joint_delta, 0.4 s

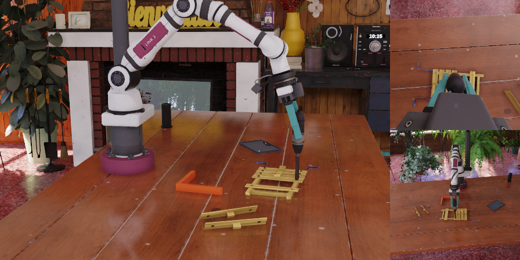R joints 9 39 82 -13 48 -13, 536 -85 152, 30 -5 -95, -16 -99 0, 33. Camera 556 -1611 514, -20 95 -23, 98 20 -1

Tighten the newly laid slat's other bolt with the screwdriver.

R500502503501494503467
